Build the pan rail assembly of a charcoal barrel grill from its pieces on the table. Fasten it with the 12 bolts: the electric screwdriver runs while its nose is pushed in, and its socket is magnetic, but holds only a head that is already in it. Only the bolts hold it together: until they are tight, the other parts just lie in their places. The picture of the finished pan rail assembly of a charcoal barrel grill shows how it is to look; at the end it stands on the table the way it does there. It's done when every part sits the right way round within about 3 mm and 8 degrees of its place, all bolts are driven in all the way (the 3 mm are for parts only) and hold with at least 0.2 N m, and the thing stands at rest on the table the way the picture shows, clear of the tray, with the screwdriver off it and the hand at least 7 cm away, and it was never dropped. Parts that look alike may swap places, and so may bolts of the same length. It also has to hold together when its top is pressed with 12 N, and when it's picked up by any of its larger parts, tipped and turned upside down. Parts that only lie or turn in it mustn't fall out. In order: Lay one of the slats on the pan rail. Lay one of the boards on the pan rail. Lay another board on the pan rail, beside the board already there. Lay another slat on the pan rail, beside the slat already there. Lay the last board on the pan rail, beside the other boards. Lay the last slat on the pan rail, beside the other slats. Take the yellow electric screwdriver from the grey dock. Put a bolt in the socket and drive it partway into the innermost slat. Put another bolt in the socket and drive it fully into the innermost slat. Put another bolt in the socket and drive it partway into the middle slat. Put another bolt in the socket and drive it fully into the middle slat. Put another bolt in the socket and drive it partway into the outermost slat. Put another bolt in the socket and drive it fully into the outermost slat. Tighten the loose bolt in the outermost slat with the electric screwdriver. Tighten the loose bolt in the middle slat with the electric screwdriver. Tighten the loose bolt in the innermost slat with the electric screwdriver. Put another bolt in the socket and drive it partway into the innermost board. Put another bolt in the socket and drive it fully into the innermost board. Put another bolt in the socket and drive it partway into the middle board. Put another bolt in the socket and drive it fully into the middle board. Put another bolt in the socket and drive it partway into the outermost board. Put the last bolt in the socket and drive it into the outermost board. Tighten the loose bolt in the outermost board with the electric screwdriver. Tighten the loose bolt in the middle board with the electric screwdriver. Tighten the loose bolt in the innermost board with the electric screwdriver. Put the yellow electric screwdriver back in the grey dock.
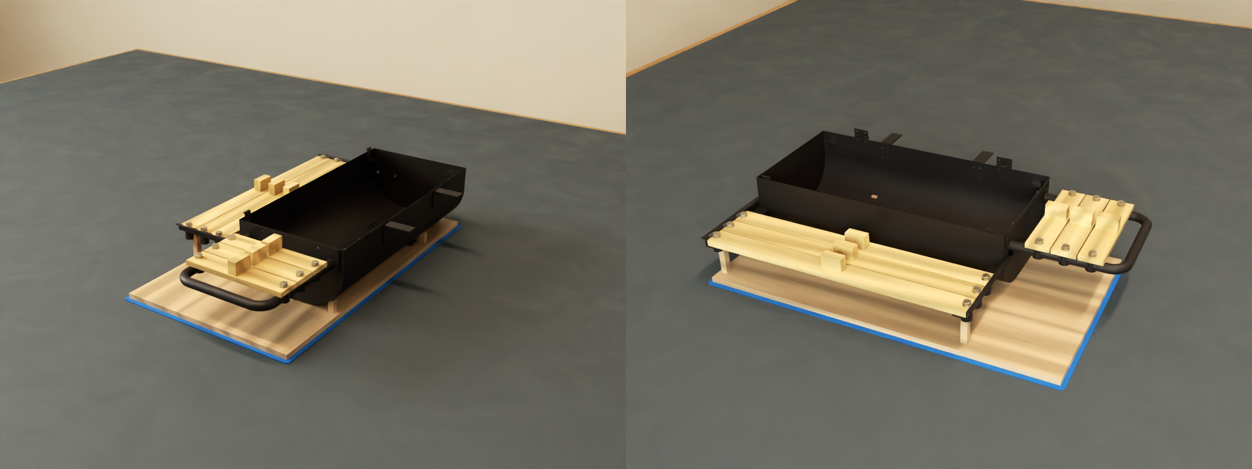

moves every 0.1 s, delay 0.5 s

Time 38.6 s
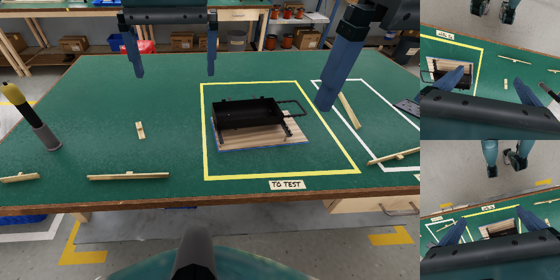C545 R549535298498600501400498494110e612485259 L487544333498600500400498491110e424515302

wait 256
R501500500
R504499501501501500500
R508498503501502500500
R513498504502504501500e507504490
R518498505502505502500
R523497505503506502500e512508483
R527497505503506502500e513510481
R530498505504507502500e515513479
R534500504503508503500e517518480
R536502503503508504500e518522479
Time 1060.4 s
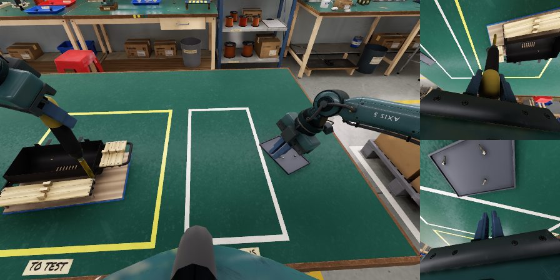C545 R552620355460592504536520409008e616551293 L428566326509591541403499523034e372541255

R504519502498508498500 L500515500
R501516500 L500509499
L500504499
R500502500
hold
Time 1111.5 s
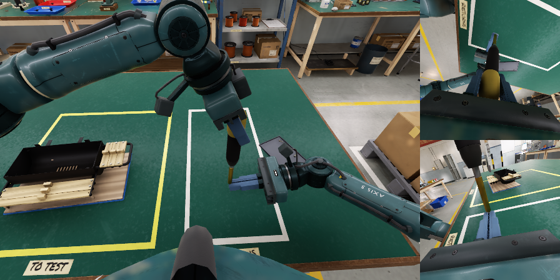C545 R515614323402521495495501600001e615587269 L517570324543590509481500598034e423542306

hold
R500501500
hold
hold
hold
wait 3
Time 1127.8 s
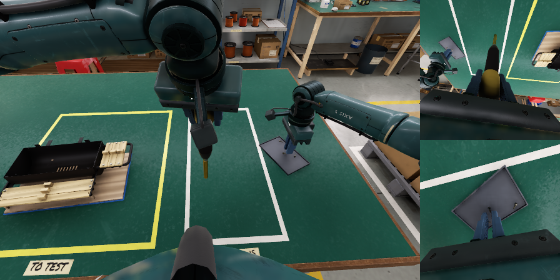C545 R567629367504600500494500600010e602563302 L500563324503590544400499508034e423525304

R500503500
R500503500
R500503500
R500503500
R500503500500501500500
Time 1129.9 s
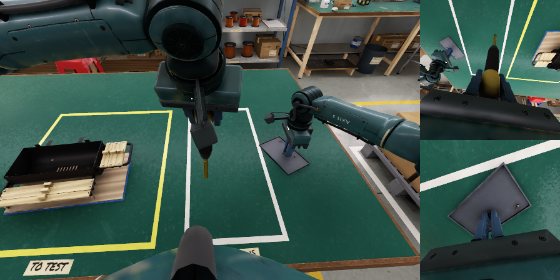C545 R567633367504600501498499600007e601565302 L500563324503590544400499508034e423525304

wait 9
R500499500
R500492500 L502500500
R498484499500500502500 L504500500
R488482490499499511500 L506501500
R476485479498499522500 L507501500
R466489471498499532500 L509501500
R461493467498499537500 L511501500
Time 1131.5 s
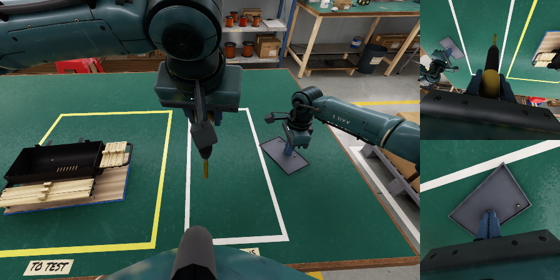C545 R567633367504600501499499600002e601565302 L500563324503590544400499508034e423525304

R459494464498499539500 L514503500
R460493463498499540500 L515503501
R461492463498500540500 L516503500
R462491463499500541500 L515503500
R463490463499500540500 L514504500
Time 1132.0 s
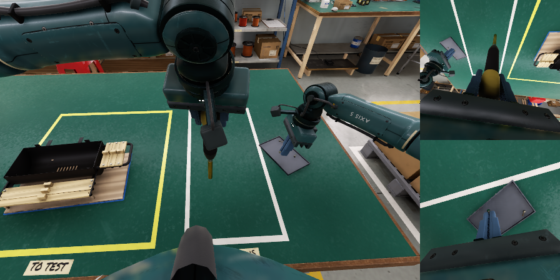C545 R559626360477597499498501600002e609565295 L503564325503590544400499508034e427525305

R465490464499499540500 L512504500
R468490466499499538500 L508505500
R472491469499500534500 L505506500
R475493478499501525500 L502506499
R477496486499500515500 L501506499
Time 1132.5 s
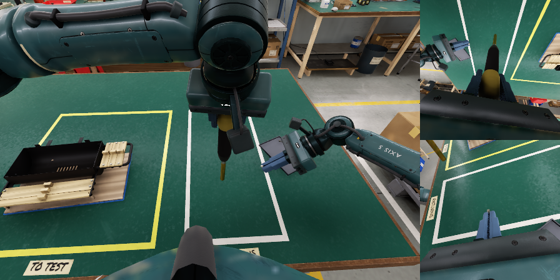C545 R539621341420560495496503600002e618575279 L511566325503590544400499508034e434526307

R479498494500500507500 L500504500
R482500497 L500503501
R490500499
hold
R500500500
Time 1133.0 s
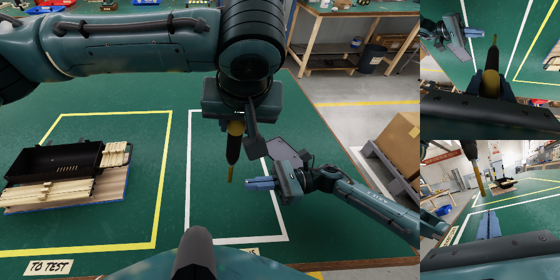C545 R525617325400504494494502600002e613592265 L514569325503590544400499508034e438527308

hold
hold
hold
hold
hold
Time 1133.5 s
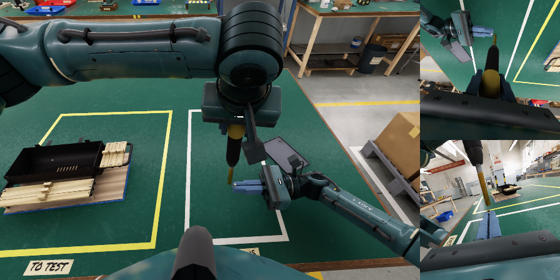C545 R518616323400497494494502600002e609596265 L515571325503590544400499508034e438528308

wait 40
R498500500
R496500500
R495499499
R495499499
R495499500
R496498500
R498498500
R499498500
R500497500
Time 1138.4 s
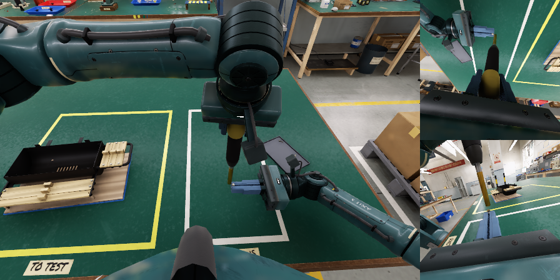C545 R517616323400497494494502600002e608596265 L515571325503590544400499508034e438528308

R500496500
R500496500
R500496500
R500500500 L500500500
hold
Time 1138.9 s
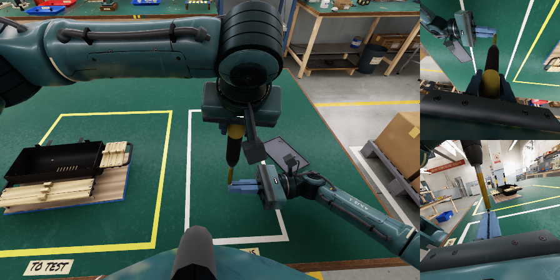C545 R515615323400498494494502600002e608596266 L515571325503590544400499508034e438528308

hold
hold
hold
hold
hold
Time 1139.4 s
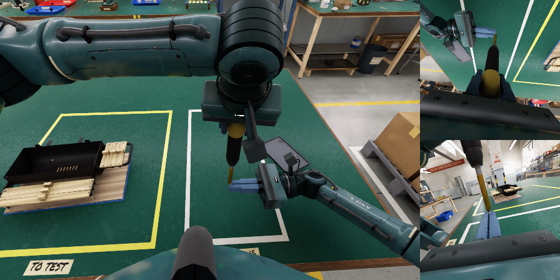C545 R515614323400498494494502600002e608596266 L515570325503590544400499508034e438528308

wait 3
R499499500
R498499501
hold
R498499500
R499499499500500498500
R499499499500500496500
R500499500501499494500
R501499500501499492500
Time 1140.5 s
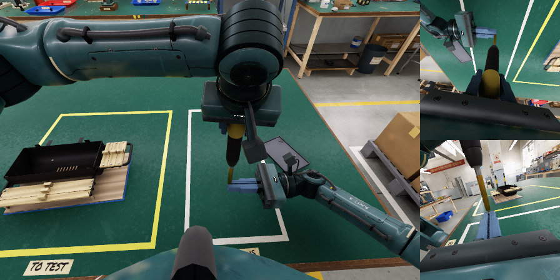C545 R515614323400498494494502600002e608596266 L515571325503590544400499508034e438528308

R502499500501500490500
R502499500500500490500
R502499500500500491500
R502499500501500493500
R502499500501500496500
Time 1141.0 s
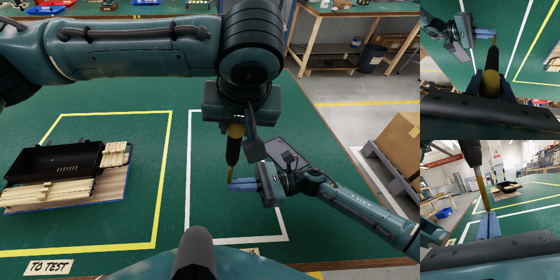C545 R514614323400505494494502600002e609594267 L514571325502590544400499508034e438528308

hold
R500499500500500500500
R500499500
hold
hold
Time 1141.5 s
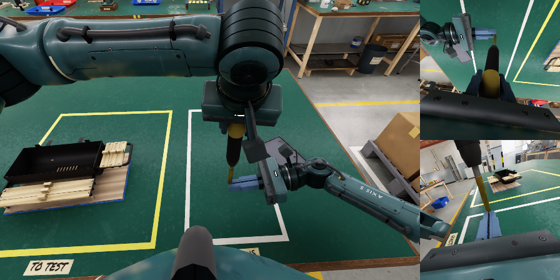C545 R515614323402521494494501600002e614588269 L515570325503590543400499508034e438528308

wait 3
L500500499500504500500
L501500499500510500500
L502499499500515500500
L502499499500518500500
L502500499500519500500
L502500499500519500500
L502500499500519501500
L502500498500519500500
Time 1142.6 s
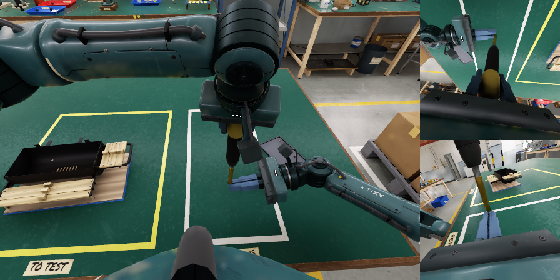C545 R515614323403522494494501600002e615588269 L515570325506590544401500515034e436528308

L501500498500519500500
L501500498500519500500
L502500499500519500500
L502500499500519500500
L502500499500519500500e493503498
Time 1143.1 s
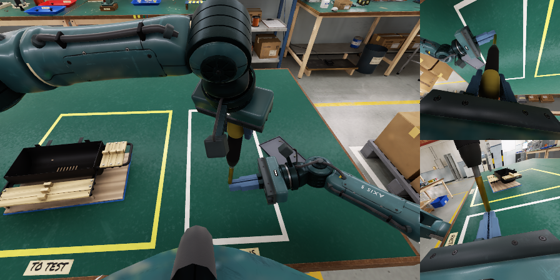C545 R515614323403522494494501600001e615588269 L516570325520590539411499546034e430531307

L501500498500519500500
L501499498500519500500
L501499498500519500500
L501500498500519500500
L501500498500519500500
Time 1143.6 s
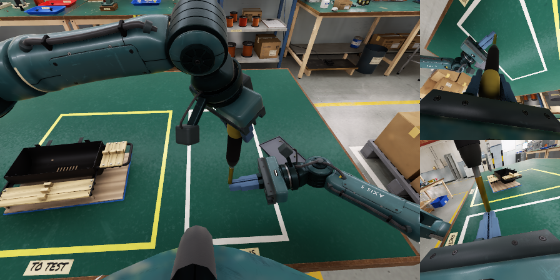C545 R515614323403522494494501600001e615588269 L516570325532590530433500574034e425535306

L501499498500516500500
L500499498500513500500
L500499499500508500500
hold
hold
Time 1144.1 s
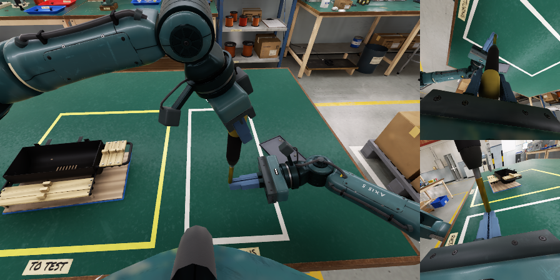C545 R515613323402521494494501600002e615587270 L517570324541590517462500592034e423537306

L500498499500500500500
hold
hold
L500499500
hold
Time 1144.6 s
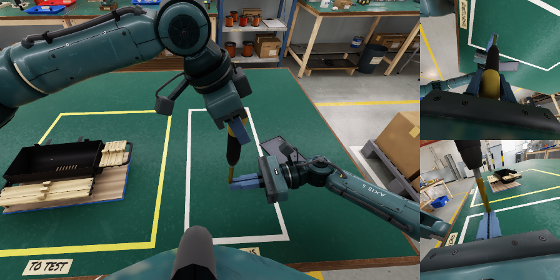C545 R515613323402521494494501600002e615587269 L517570324543590509480500598034e423539306

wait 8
R500501500500500499514
R500501500500500499510
hold
hold
hold
